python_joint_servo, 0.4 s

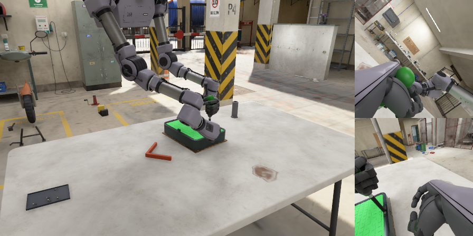R joints 23 -3 52 49 -64 -25, 497 -61 138, -37 59 -72, 90 42 -12, 1, tips 15 35 108, 22 58 110, 5 44 75, -11 40 66, -27 38 59. L joints 7 -1 68 97 -67 -19, 440 -7 250, -22 -98 0, -98 22 -3, 0, tips 15 -22 123, 19 -28 114, 5 -43 76, -11 -39 75, -27 -36 73. Torso joints 682. Base. Camera 911 -1068 641, -46 81 -37, 87 50 -1
right.servo_j([0.394, -0.058, 0.909, 0.852, -1.120, -0.432])
right.gripper.move(0.001)
right.move_thumb(0.015, 0.035, 0.108)
right.move_index(0.022, 0.058, 0.110)
right.move_middle(0.005, 0.044, 0.075)
right.move_ring(-0.011, 0.040, 0.066)
right.move_little(-0.027, 0.038, 0.059)
left.servo_j([0.115, -0.018, 1.179, 1.694, -1.162, -0.330])
left.gripper.move(0.000)
left.move_thumb(0.015, -0.022, 0.123)
left.move_index(0.019, -0.028, 0.114)
left.move_middle(0.005, -0.043, 0.076)
left.move_ring(-0.011, -0.039, 0.075)
left.move_little(-0.027, -0.036, 0.073)
torso.move(0.682)
base.move(0.000, 0.000, 0.000)

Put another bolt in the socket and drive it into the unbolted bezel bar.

right.servo_j([0.396, -0.058, 0.903, 0.854, -1.119, -0.435])
right.move_index(0.022, 0.057, 0.110)
right.move_middle(0.005, 0.044, 0.074)
right.move_ring(-0.012, 0.040, 0.066)
left.servo_j([0.114, -0.018, 1.185, 1.688, -1.160, -0.327])
left.move_thumb(0.020, -0.040, 0.120)
left.move_index(0.018, -0.013, 0.101)
left.move_middle(0.005, -0.042, 0.073)
left.move_ring(-0.011, -0.041, 0.066)
left.move_little(-0.027, -0.037, 0.059)
torso.move(0.685)
